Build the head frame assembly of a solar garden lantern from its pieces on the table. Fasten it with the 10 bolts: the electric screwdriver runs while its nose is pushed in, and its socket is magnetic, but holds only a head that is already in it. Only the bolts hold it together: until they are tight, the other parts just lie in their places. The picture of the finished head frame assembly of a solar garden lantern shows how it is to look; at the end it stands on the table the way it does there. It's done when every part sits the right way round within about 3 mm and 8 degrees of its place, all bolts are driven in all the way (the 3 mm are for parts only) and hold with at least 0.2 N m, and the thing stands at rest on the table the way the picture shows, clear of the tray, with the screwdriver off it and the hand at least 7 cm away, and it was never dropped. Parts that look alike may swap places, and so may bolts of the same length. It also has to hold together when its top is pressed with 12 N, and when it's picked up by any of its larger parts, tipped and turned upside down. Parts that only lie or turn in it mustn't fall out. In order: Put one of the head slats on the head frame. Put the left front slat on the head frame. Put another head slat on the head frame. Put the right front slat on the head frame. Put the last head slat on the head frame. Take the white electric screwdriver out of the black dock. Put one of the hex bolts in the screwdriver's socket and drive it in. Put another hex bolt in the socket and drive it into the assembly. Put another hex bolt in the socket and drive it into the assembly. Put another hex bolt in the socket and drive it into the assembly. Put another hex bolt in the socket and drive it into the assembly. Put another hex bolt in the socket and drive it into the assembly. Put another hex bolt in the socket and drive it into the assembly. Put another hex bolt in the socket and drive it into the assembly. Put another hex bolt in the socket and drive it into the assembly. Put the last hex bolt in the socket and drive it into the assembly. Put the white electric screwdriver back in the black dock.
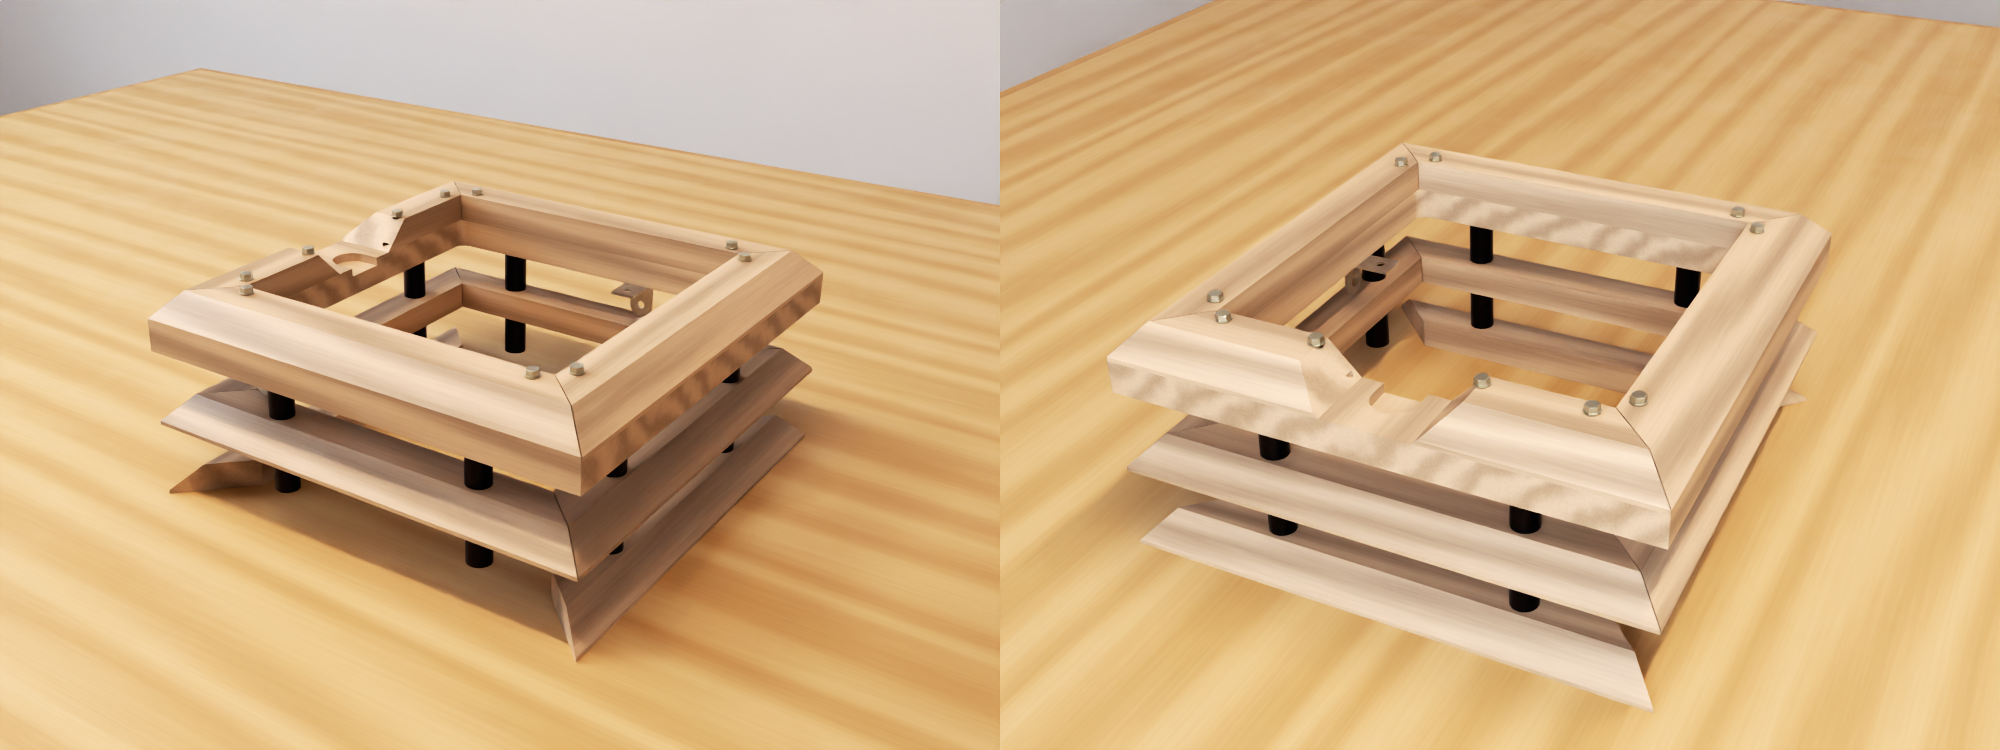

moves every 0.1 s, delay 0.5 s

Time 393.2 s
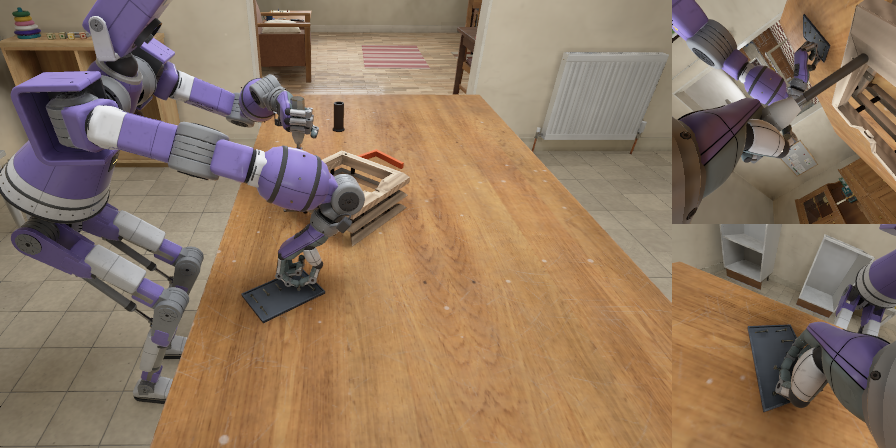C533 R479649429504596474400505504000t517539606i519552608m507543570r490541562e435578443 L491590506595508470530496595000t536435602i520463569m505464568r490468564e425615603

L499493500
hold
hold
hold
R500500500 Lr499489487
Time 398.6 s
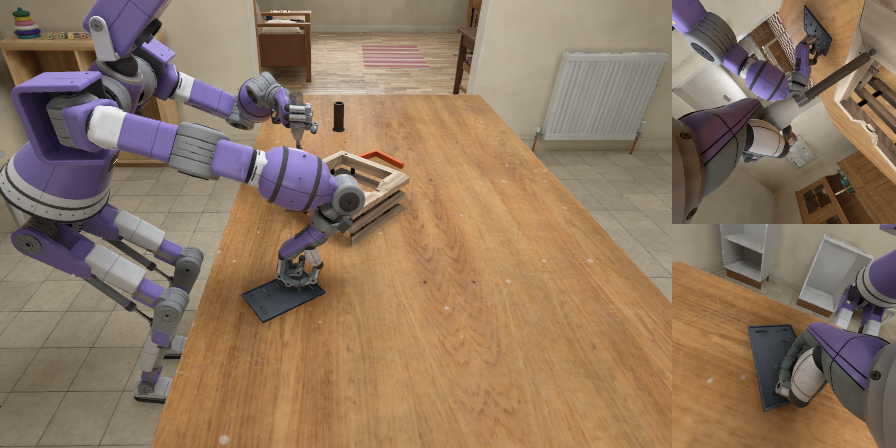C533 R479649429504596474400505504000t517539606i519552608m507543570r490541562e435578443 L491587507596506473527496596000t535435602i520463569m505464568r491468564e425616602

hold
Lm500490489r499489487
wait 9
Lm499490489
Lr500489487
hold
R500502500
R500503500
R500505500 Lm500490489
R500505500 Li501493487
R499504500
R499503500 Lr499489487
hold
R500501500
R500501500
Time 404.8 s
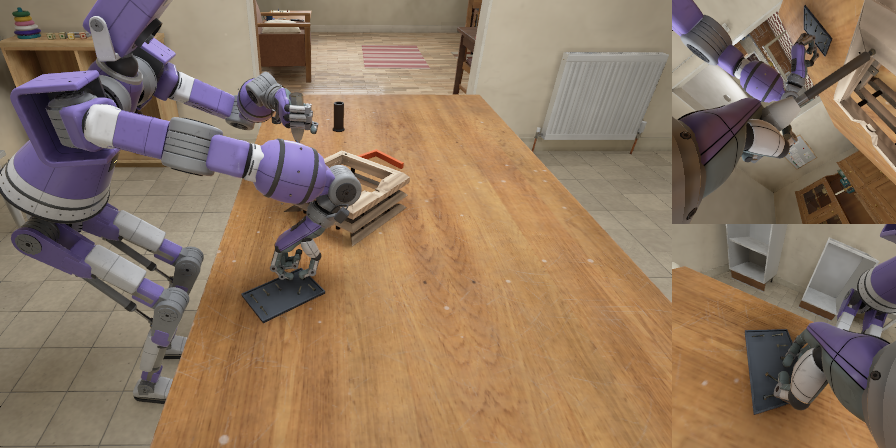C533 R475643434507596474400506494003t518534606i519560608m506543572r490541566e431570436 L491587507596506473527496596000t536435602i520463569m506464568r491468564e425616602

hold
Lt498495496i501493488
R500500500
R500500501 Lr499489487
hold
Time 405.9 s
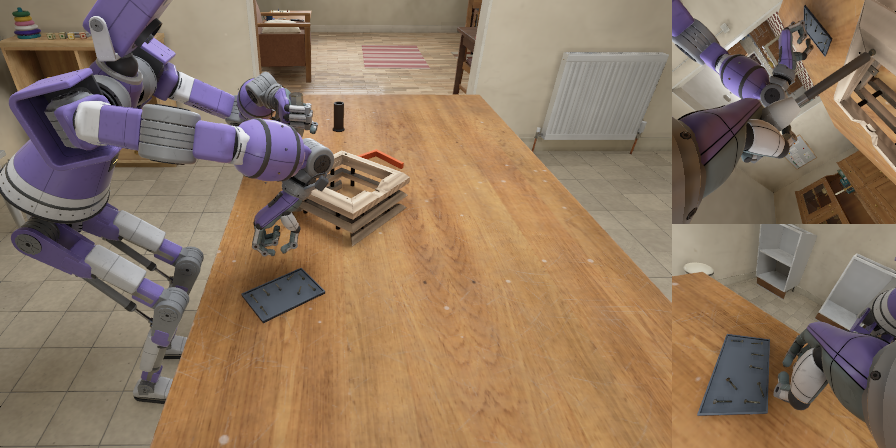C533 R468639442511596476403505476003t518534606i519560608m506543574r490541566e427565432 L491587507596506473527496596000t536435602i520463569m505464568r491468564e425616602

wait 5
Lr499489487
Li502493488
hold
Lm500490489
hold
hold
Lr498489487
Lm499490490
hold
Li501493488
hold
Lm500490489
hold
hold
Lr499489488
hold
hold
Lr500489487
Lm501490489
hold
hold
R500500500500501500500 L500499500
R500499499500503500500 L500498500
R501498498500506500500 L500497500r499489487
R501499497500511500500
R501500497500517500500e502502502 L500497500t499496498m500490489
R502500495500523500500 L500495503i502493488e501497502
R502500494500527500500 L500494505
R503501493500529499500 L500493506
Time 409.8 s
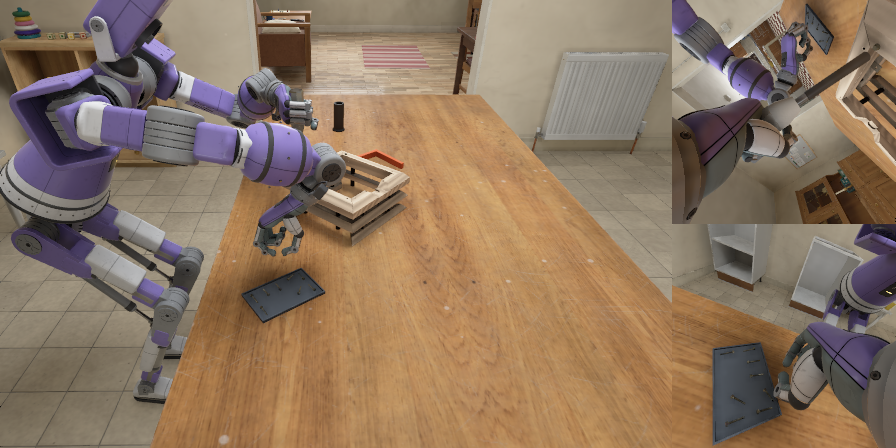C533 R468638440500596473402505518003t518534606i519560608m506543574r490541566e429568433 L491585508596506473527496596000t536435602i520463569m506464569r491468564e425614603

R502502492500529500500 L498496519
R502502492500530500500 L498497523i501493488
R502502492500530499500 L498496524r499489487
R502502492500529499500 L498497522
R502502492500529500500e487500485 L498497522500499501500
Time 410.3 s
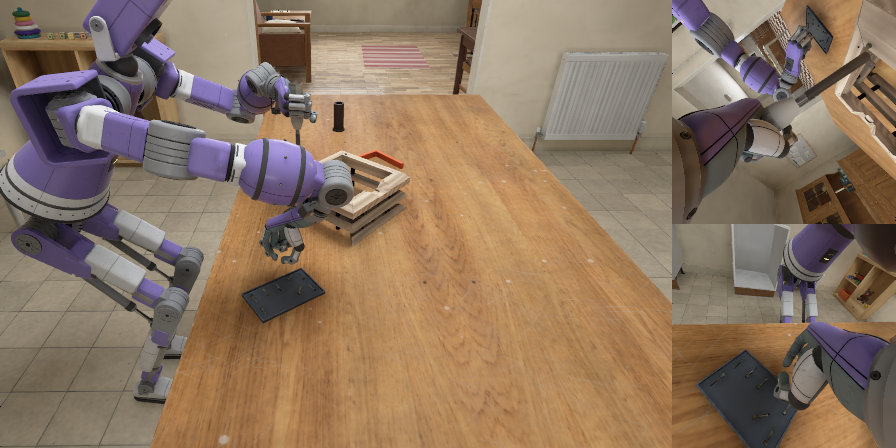C533 R469639436487596477425506566003t518534606i519560608m506543574r490541566e427573430 L490582515596506473527496596000t536435602i520463569m505464569r490468564e424612609

R502501492501530500500 L498498523m501491489
R502501492500530499500 L498498523
R502501492500529499500 L497498523
R501502492500529500500 L497498523
R501502492500529500500 L497497523
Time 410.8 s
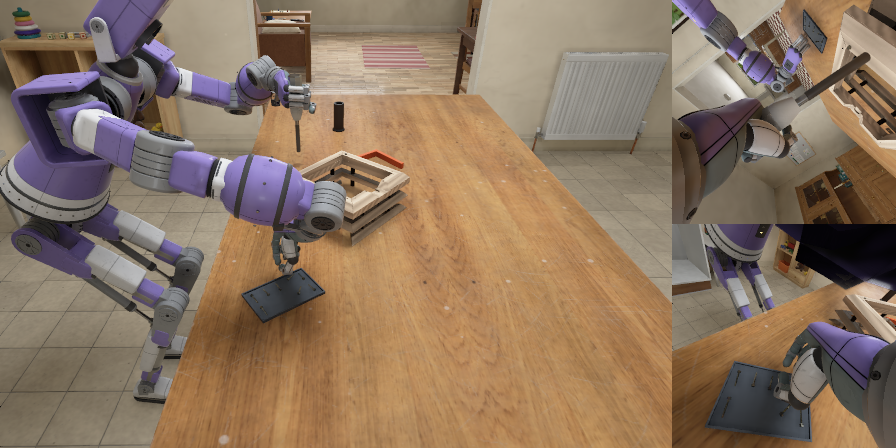C533 R470640432476596488476506597003t518534606i519560608m506543574r490541566e422575424 L490580528597506475525496597000t536435602i520463569m505464569r491468564e418609620

R501502491500529499500 L497497522500499501500
R501501491500530499500 L497497522r500489487
R501501492501530499500 L498498519
R501502492501530500500 L499498518
R500503491500530500500e472497487 L499499517501499500500
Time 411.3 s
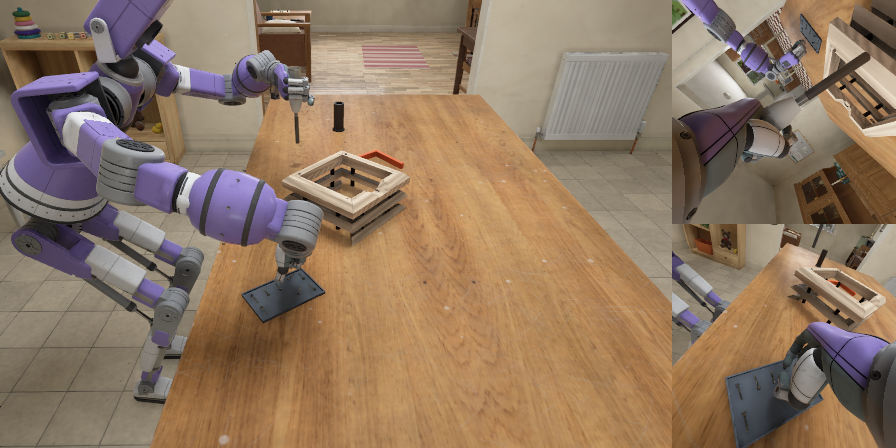C533 R470641428473596502530506595003t518534606i519560608m506543574r490541566e410575413 L488580540597506475525496597000t536435602i520463569m506464568r491468564e410604630

R500505492500528499500 L499499515
R500506494500524499500 L499499511m500490489r499489487
R499508495500520500500 L499501507
R500505496500515500500 L499498506
R500504497500509500500 L499498505t498494496
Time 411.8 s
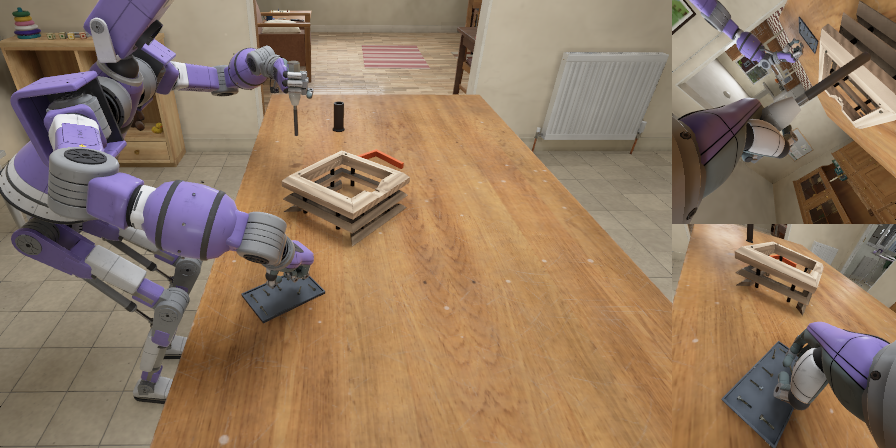C533 R471642424479596516576506565003t518534606i519560608m506543574r490541566e395575405 L487579550597506476524495597000t536435602i520463569m506464568r491468564e403598638

hold
L500499501m499490489
hold
Lt498495497
hold
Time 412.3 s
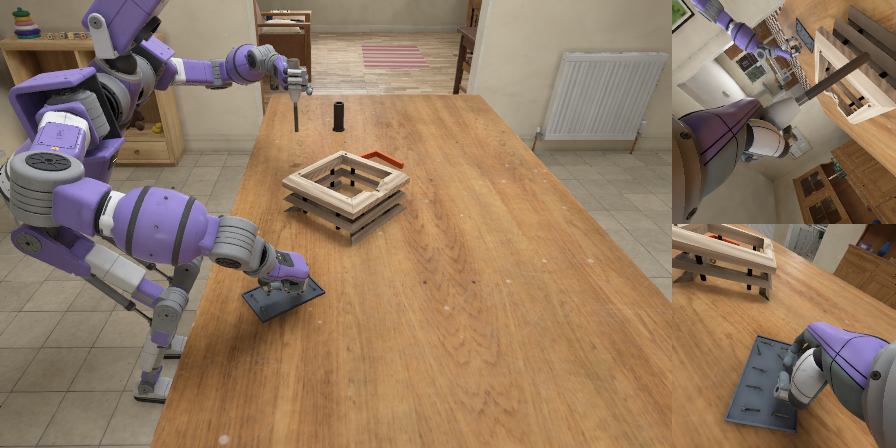C533 R471645422486597522593505537003t518534606i519560608m506543574r490541566e387575402 L487578555597506477524495597000t536435602i520463569m506464568r491468564e399595640

hold
hold
hold
Lr498489487
Lm500490489
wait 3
Lr499489487
Lm501490489
R499500501
R498502504500501500500
R496504508500502500500
R493506514500503500500
R491509518500503500500
R493510514500502500500 Lr500489487
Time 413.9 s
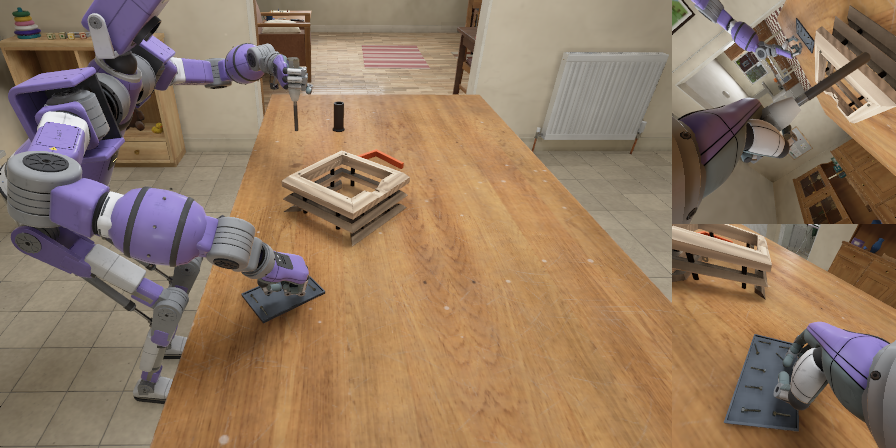C533 R471645421486597522593505537003t518534606i519560608m506543574r490541566e387575402 L487578555597506477524495597000t535434602i520463569m506464568r491468564e399595640

R496511508 Lt498496498
R498509503
R500507501 Lm500490489
R500505500500501500500
R500503500
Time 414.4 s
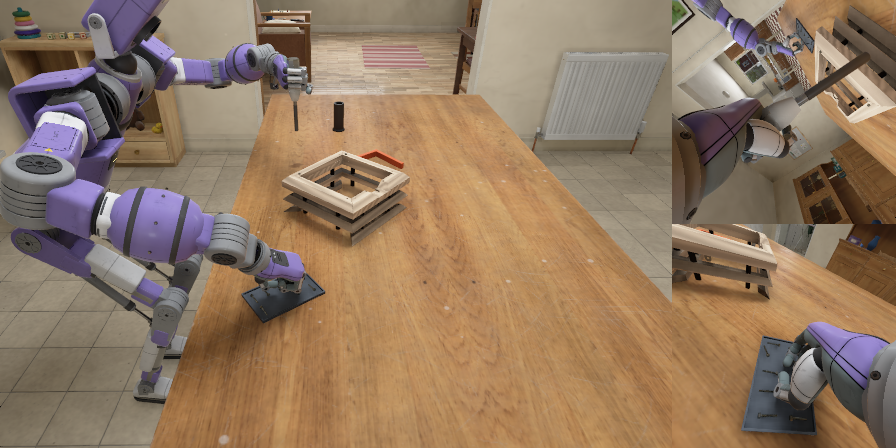C533 R468649428487597522594505532003t518534606i519560608m506543574r490541566e384575401 L487578555597506477524495597000t535434602i520463569m506464568r491468564e399595640

Ri499501500 Lr499489487
Lm499490489
hold
Li502493488
Ri499501501
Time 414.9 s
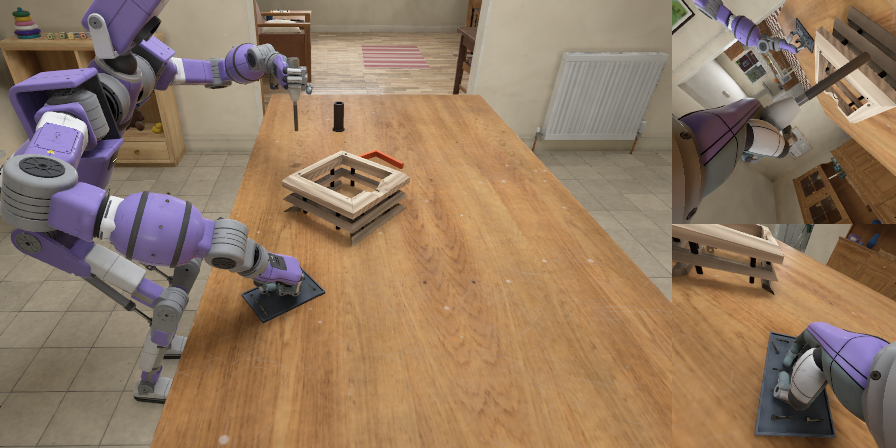C533 R468652429487597523595505532003t518534606i519559608m506543574r490541566e385576401 L487578555597506477524495597000t535435602i520463569m506464568r491468564e399595640

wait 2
Rt500505500i500496501
Lt499495497
R499502499i501496501
Ri501495500 Lm500490489r498489487
Rt500501500
R499499499t500501500i500496500
R499498499t500499500i499500500 Lt498495497
R500497500t500501499i500498499m500500499r500500499
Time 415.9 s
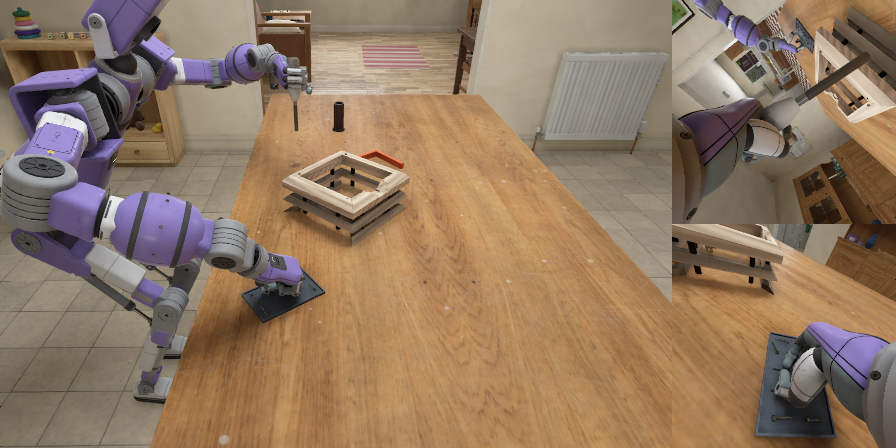C533 R468652429487597523595505532000t518539606i519555607m506543574r490541566e385576401 L487578555597506477524495597000t536435602i520463569m505464568r491468564e399595640

R500497501t500502498m500500497r500500497 Lm501490489
R500493501t500503499i500497499
R500491500m500500497r500500497 Lr499489487
Rm500500497r500500497
Rm500500497
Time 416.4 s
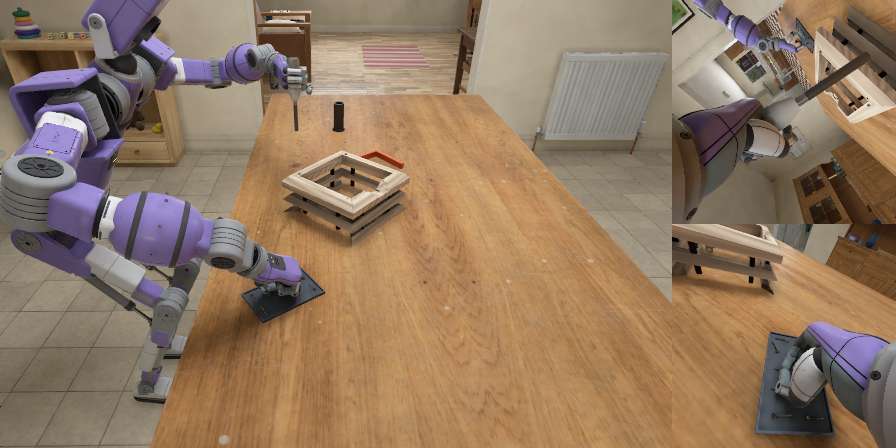C533 R468651429487597523595505532000t518539606i519552608m507544573r490541565e384576401 L487578555597506477524495597000t536435602i520463569m505464568r490468564e399595640

Rm500500497r500501498
Rr500501498
Ri501497498 Lm500490489
Li501492489r499489487
Rt500502499
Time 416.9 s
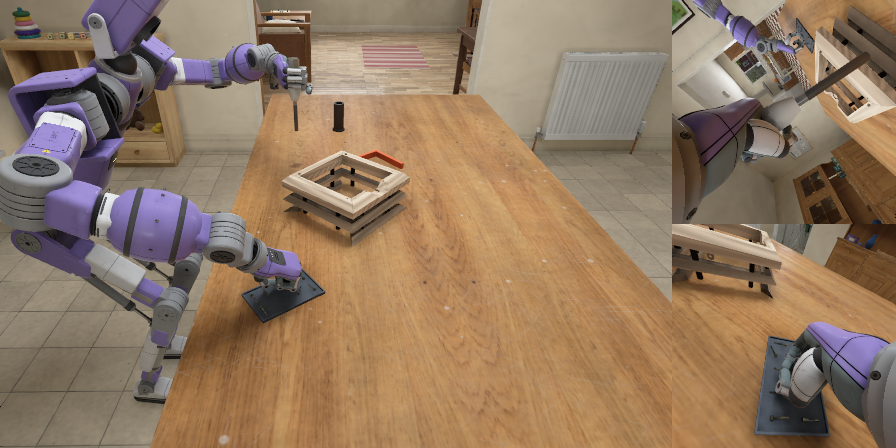C533 R468649429487597523595505532000t518539606i519552608m507544567r490541560e383576401 L487578555597506477524495597000t536435602i520463569m506464568r491468564e399595640

Ri500498498
Rt500501499r500500501 Lm499490489
Rm500500501 Li501493488
Ri500498499r500500502
Rm500500502
Rr500499501 Lr500489488
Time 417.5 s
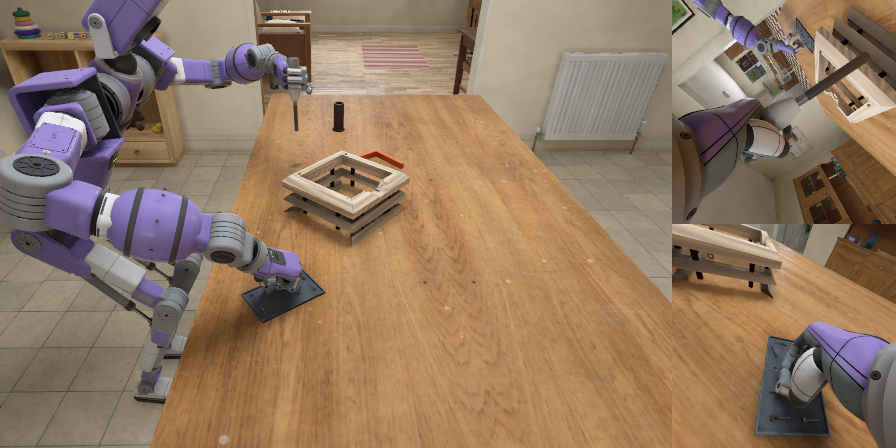C533 R468649429487597523595505532000t518539606i519552608m507544567r490542559e383576401 L487578555597506477524495597000t536435602i520463569m506464568r491468564e399595640

hold
Rm500500501
Rr500500501
Rt500501500 Lm500491489
Lr499489487
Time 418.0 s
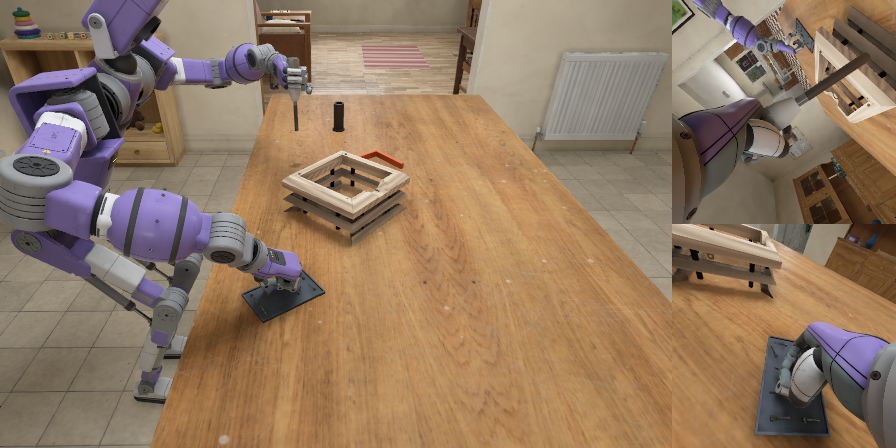C533 R468649429487597523595505532000t517539606i519552608m507543569r490541561e383576401 L487578555597506477524495597000t536435602i520463569m505464568r491468564e399595640

Li502493488
hold
R499497503499499499500 Lt498495496m501490489
R499493507498497499500 L499501500499501501500
R499488514496493498500 L498501500499502501500
R498484522494490497500 L499502500
R497481531491487496500 L498503500500503501500
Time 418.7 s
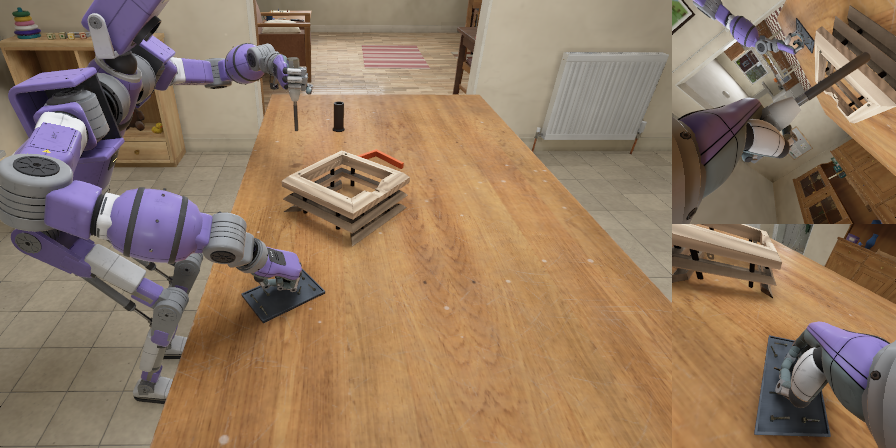C533 R468649429487597523595505532000t517539606i519552608m507543569r490541562e383576401 L487578555597506477524495597000t536435602i520463569m505464568r491468564e399595640

R497479538489484494500 L497504500499504501500t498496498
R496479543489482493500e510490503 L497505500498505501500
R495480544489482492500 L497505500498505501500i501493488m500491489
R494481545489481491500 L496506499498506502500
R493482546490481491500 L495509498498508502500
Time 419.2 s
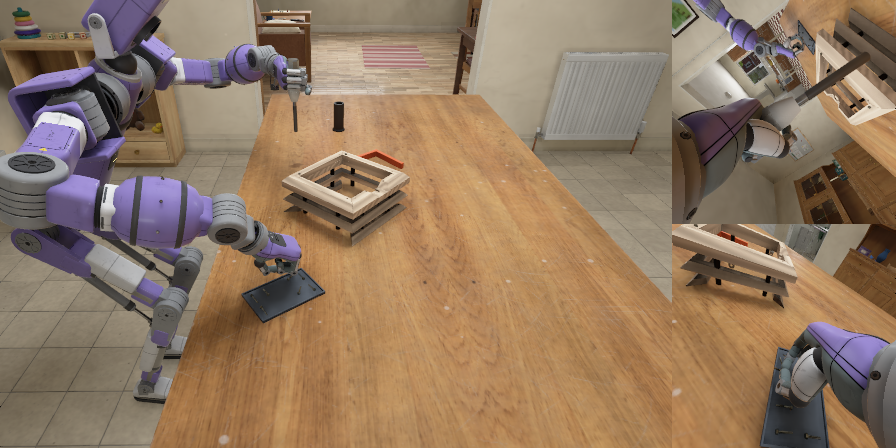C533 R467641440490599509588505547000t517539606i519552608m507543569r490541562e383574401 L486579555596506473528496596000t535434601i520463569m506464568r491468564e398595641

R494481545491481490500e519488508 L495509499497509502500t498496498m499490489
R495481545491481489500 L495510499497509502500r498489487
R495481545492481488500 L494511499497510502500
R493481545493481488500e522487513 L493513498496511502500
R493480544494481487500 L493513498496512503500
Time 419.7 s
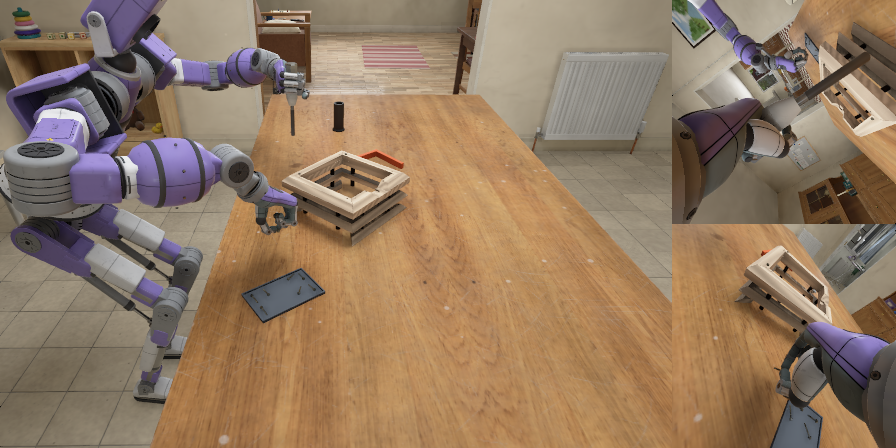C533 R466632461504599489570505571000t517539606i519552608m507543569r490541562e390570403 L484583554593506463537500593000t535434601i520463569m506464568r491468564e396599640

R494482542495481487500 L493513498497511503500
R496485544495481486500 L494512497497510502500r499489487
R499489544496481485500e525490520 L495513496497508502500e502510494
R500494544498481486500 L496513496498507502500
R500498544499480486500 L495513496499507502500m501490489
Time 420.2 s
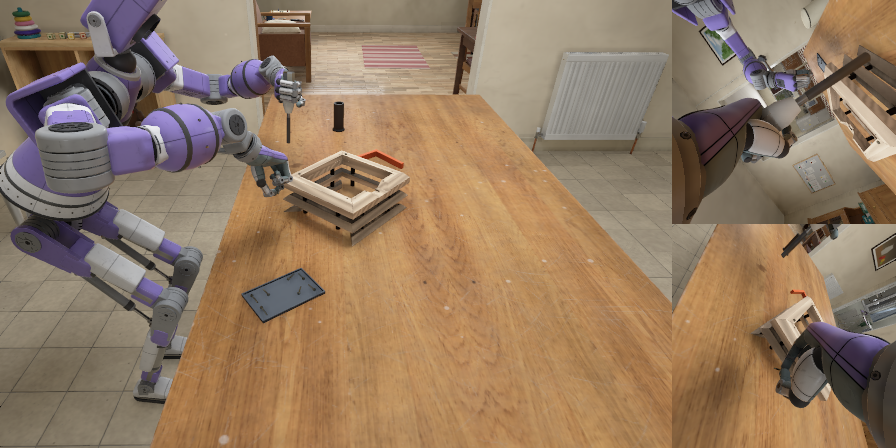C533 R464620487534592480540505592000t517539606i519552608m507543569r490541562e402563409 L480590552582506443556509582000t535435602i520463569m505464568r490468564e395610635

R498505541500481485500 L496511496499506502500
R497511538501481485500 L498510496
R494517538501481486500 L499508496e500510493
R492521537502482486500 L499508496500501501500r500489487
R490526536503483487500 L499507497
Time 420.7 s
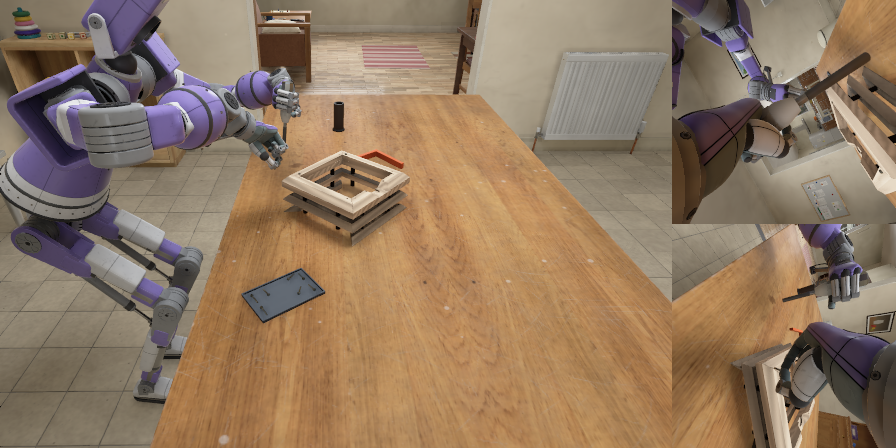C533 R465616511562578492507505600000t517539606i519552608m507543569r490541562e415559419 L477597550573505432567514573000t535435602i520463569m506464568r490468564e396616631

R489529535504483487500e513538516 L500504498
R491530534505483487500 L499502499501500500500t499496498
R494530534505483488500 L499502499
R496531530505485490500 Lm500491489r499489487
R498530524505488491500
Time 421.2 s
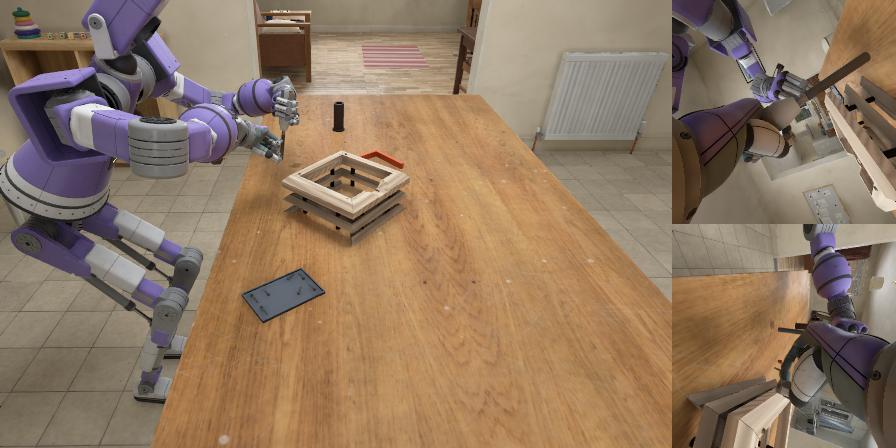C533 R463624530577562514478505597000t517539606i519552608m507543569r490541562e425573428 L476601548571505430569515571000t535435602i520463569m506464568r491468564e396620628

R499525516504491494500 L500500500
R500520509502494496500
R500513504501497498500 Li502493487m499490489
R500507501501499499500
R500503500
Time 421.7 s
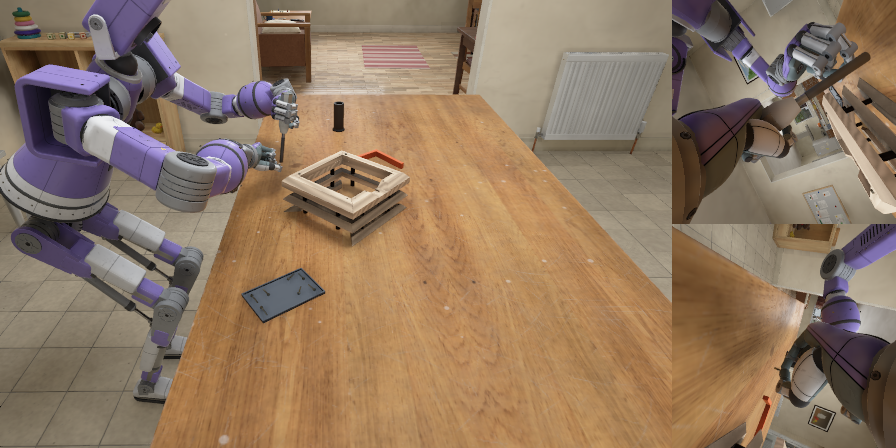C533 R460641549580542543451504587000t517539606i519552608m507543569r490541562e428594436 L476602548571505430569515571000t536435602i520463569m506464568r491468564e396621628

hold
hold
hold
hold
Lm500490489
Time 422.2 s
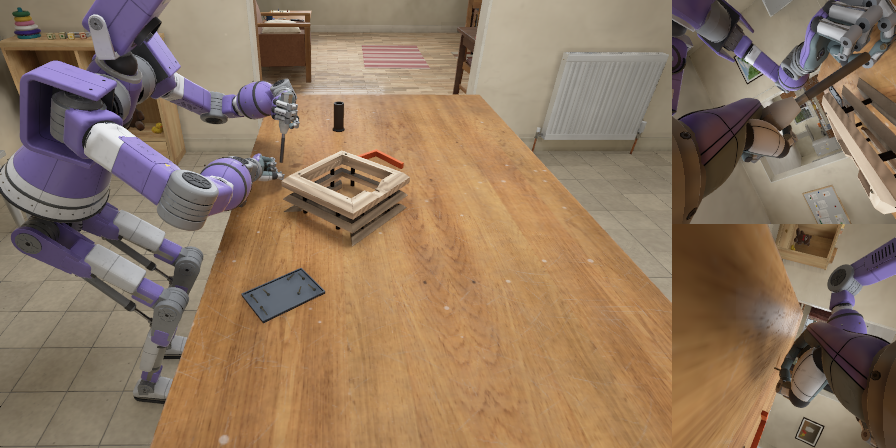C533 R460646551579539547448504585000t517539606i519552608m507543569r490541562e427601438 L476602548571505430569515571000t536435602i520463569m505464568r491468564e396621628

hold
Lr498489487
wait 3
Lt498495497i501493488m501490489
R500502500 L500501499
R499504499 L500504498r499489487
R498505499 L499507497
R499505499 L499509497
R500504500 L499509496
R500503500 L500509496
R500502500 L500507496
R500502499t501501500 L499505497m500490489r500489487
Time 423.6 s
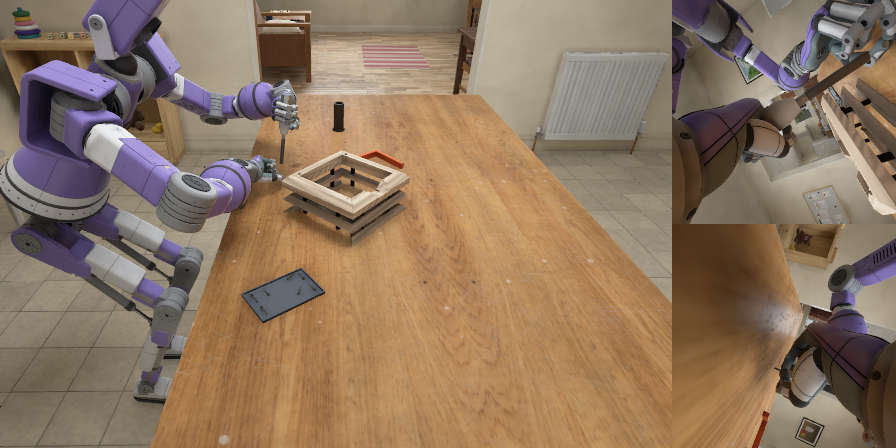C533 R459647550579539547448504585000t517539606i519552608m507543569r490541562e426603438 L476604547571505430569515571000t536435602i520463569m506464568r491468564e396622627

L499503499
hold
hold
Li502493488
Lm499490489
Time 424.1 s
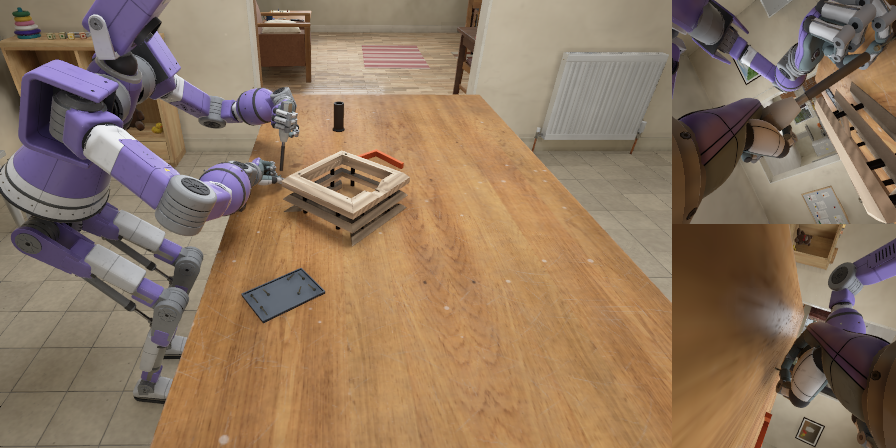C533 R459649550579539546448504585000t518539606i519552608m507543569r490541562e425604438 L475608545571505430569515571000t536435602i520463569m506464568r491468564e395624626

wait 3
Lr499489488
hold
hold
Rt500503499i501497498
Rt500504498i501495497m500501498r500501498 Li501493488m500490489
Rm500500497r500500497
Rt500504498r500500497 Lr498489487
Rm500500497r500501497 Lt498495496
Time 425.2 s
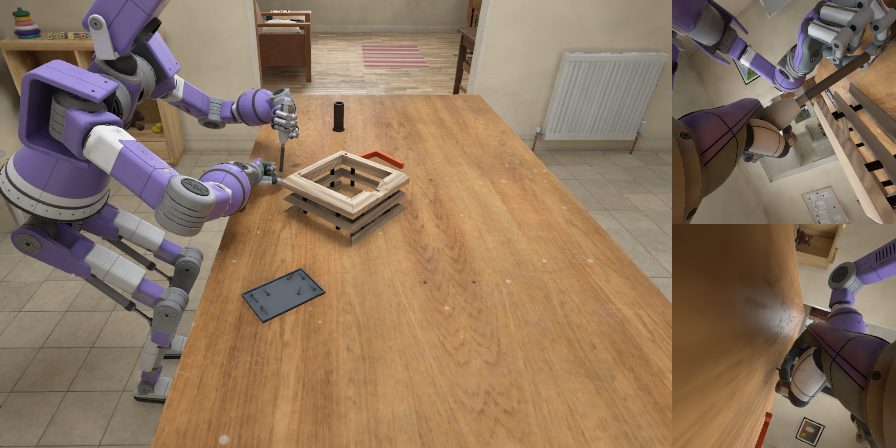C533 R459649550579539546448504585000t518539606i519552608m507543569r490541562e425604437 L475608545571505430569515571000t536435602i520463569m505464568r491468564e395625626

Rm500500497r500501497
hold
Rm500501498r500501498 Lm501490489
hold
Lt498496498r499489487
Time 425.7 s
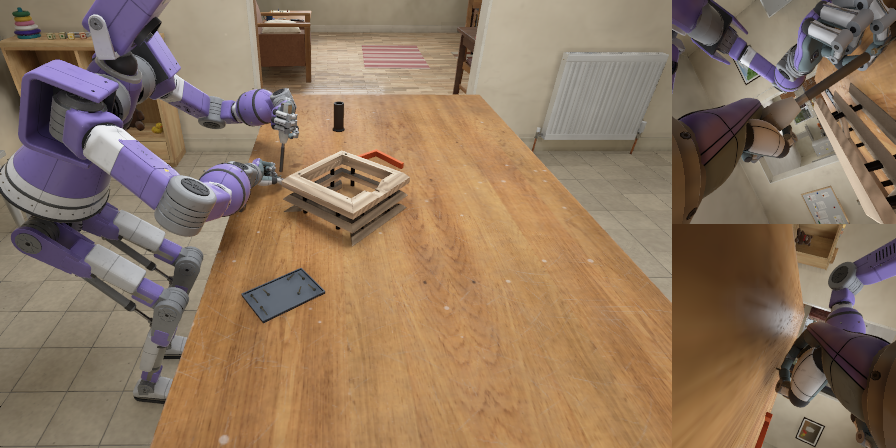C533 R459649550579539546448504585000t518539606i519552608m507544565r490542558e425604437 L475608545571505430569515571000t535434601i520463569m505464568r490468564e395625626

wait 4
Lr500489488
Li502493488m500490489
hold
hold
Lt498496498
hold
Lm499490489r499489487
hold
hold
Lt499496498
hold
Li501493488
hold
hold
Lm500490489
hold
L500501498
L500502496r498489487
L499503496
L498504498
Lt498495497m501490489
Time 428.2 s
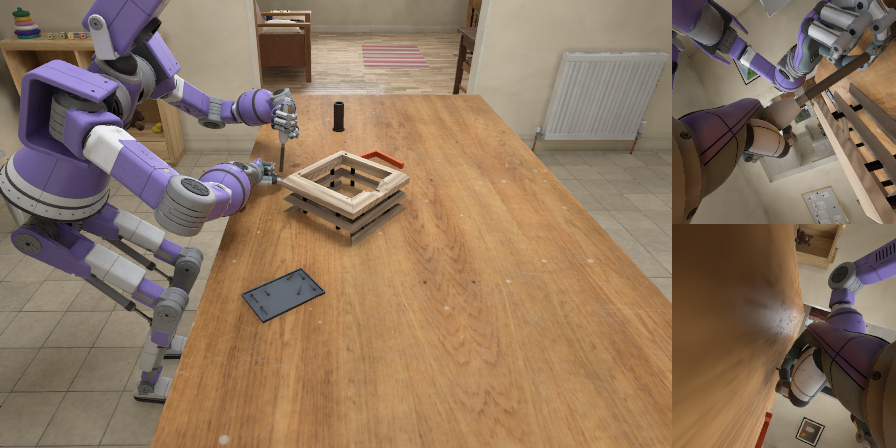C533 R459649550579539546448504585000t518539606i519552608m507545563r490543556e425604437 L475608545571505430569515571000t536435602i520463569m505464568r491468564e395625626

L500502500
L500503499
L500503498
L500503499r499489488
L500504499
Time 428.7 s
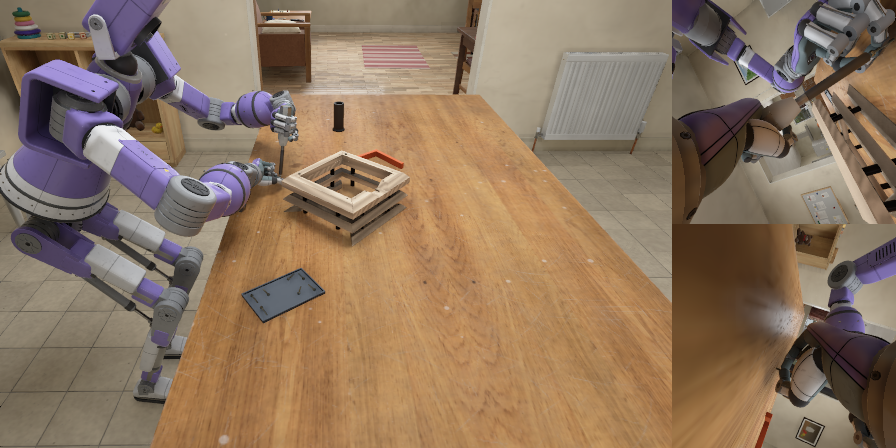C533 R459649550579539546448504585000t518539606i519552608m507545563r490543556e425604437 L475610544571505430569515571000t536435602i520463569m506464568r490468564e394626625

Rt500505497 L500505499
L500505499m500490489r500489487
L500505499
L500504498
L500501499i502493488
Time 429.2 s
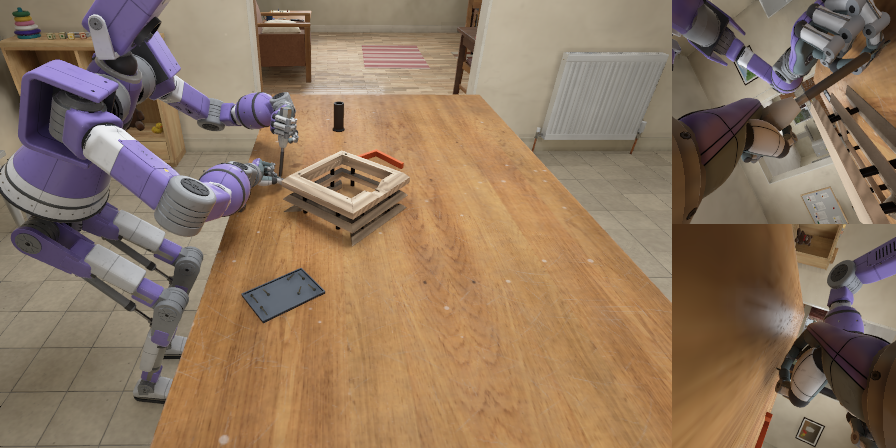C533 R459649550579539546448504585000t518539607i519552608m507545563r490543556e425604437 L475611543571505430569515571000t536435602i520463569m506464568r490468564e394626624

R500500500 L500497500
L500495502
L499494502e498497501
L499493502
L501494501m499490489
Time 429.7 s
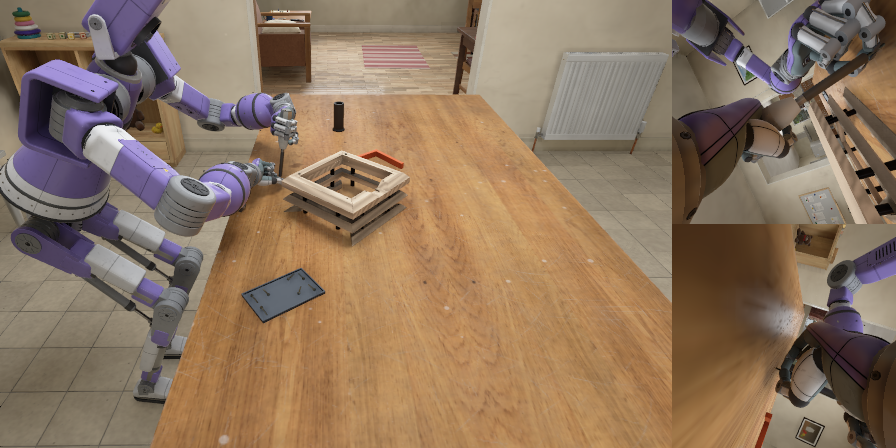C533 R459649550579539547448504585000t518539606i519552608m507545563r490543556e425604437 L475612543571507430569515571000t536435602i520463569m506464568r491468564e394626624

L501496500
L501496500r499489487
hold
hold
hold
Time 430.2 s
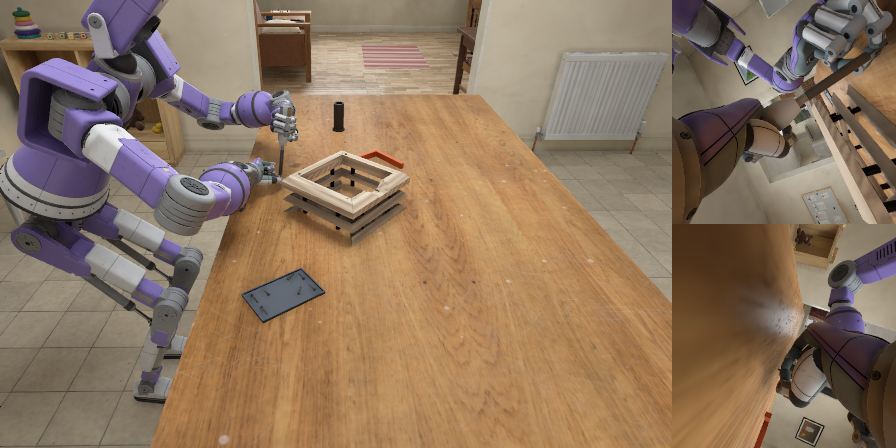C533 R459648550580539546448504585000t517539606i519552608m507545563r490543556e425604438 L475610544571505430569515571000t536435602i520463569m505464568r491468564e394625624

hold
Lm500490489
Li501493488
Lr498489487
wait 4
Lt498494496
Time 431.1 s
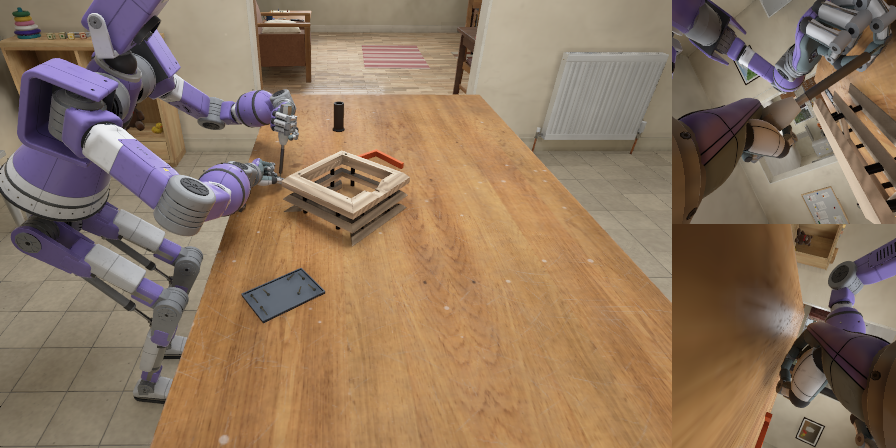C533 R459649550579539546448504585000t517539606i519552608m507545563r490543556e425604438 L475609544571505430569515571000t536435602i520463569m505464568r491468564e394625625

Lr499489487
Lm501490489
hold
hold
Lt498495497
Rt501505498 Lr500489487
hold
L500499500m500490489
hold
hold
hold
Lr499489487
Lm499490489
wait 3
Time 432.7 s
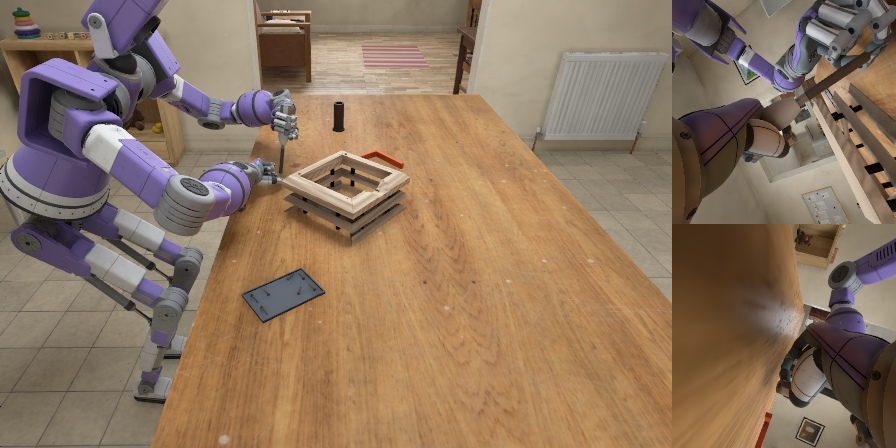C533 R459649550579539546448504585000t517539606i519552608m507545563r490543556e425604438 L475609544571505430569515571000t535435602i520463569m505464568r491468564e395625625

hold
hold
hold
Lm500490489
Lt499496498
Rt502504498 Lr498489487
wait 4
Rt500505498 Lt498495497
Li502493489m501490489
Rt500503499i501496498 Lr499489487
Rt500501499i500499499 L500499500
R499500500t500499500i500501500
R498499499t500498500 L500498500
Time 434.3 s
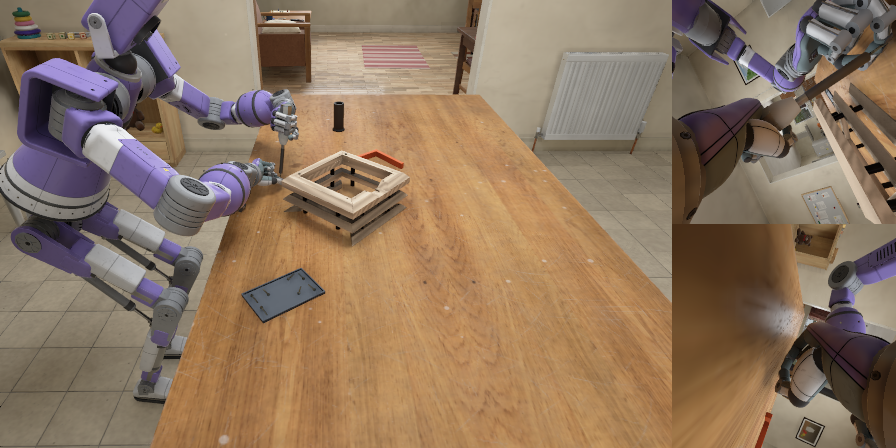C533 R459649550579539546448504585000t518539607i519552608m507545563r490543556e425604438 L475609544571505430569515571000t536435602i520463569m505464568r490468564e395625625

R497499498t501497500i500503500 Lr499489487
R496498498t500497500i499503500 L500497501m500490489
R496497497t500495500i499507500m500499502r500499502 L500497501
R494493496t499497500m500499506r500499505 L500496501
R492489494499500500500t499499500m500498507r500499505 L500495501
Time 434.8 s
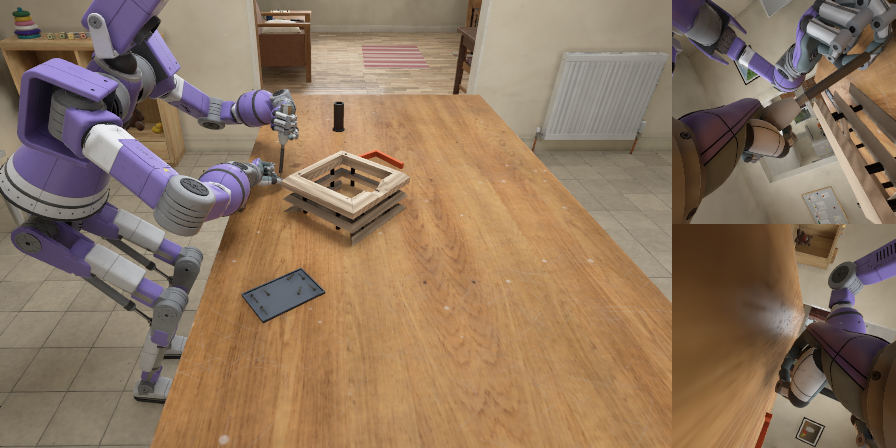C533 R459649550579539546448504585000t518538607i519552608m507545563r490543556e425604437 L475609544571505430569515571000t536435602i520463569m506464568r491468564e395625625

R492484491498502502500m499499507r500499505 L500493501r500489487
R494480487497505505500m499500505r500499505 L501492501i501493488m499490489
R497476480496509508500r500499504 L501491501
R501473473494513512500r500499503 L500490500e503494504
R506471469493516516500m500501502 L500488499
